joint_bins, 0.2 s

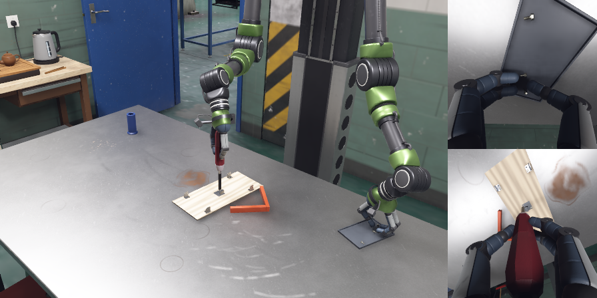R joints -21 3 89 27 -62 134, 491 -20 185, 0 -1 -100, -50 -87 1, 19, tips 0 -18 145, 12 19 146, -12 17 146. L joints 53 14 44 17 -95 31, 294 464 15, -9 0 -100, -7 -100 1, 12, tips 0 15 130, 12 -14 130, -12 -14 130. Torso joints 827. Base. Camera 1408 800 836, -67 -59 -46, -67 75 2

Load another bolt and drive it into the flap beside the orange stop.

129 129 127 129 128 127 8 128 128 128 128 128 128 128 128 128 129 131 120 129 133 128 24 128 128 128 128 128 128 128 128 128 128 128 128 128
